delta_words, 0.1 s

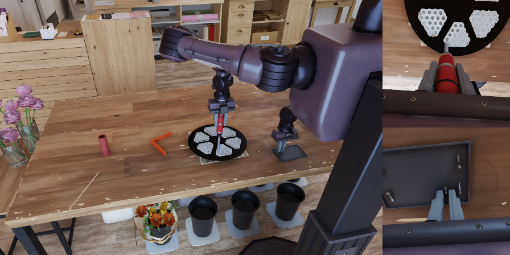R 449 869 1039, -1 100 0, -96 -1 -27, 8. L 124 669 982, 0 100 0, 98 0 19, 29. Base. Camera 1644, -1 58 82, 100 1 0

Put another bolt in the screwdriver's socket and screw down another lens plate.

R right 0 close 8 L down 1 tipaway 0 close 29
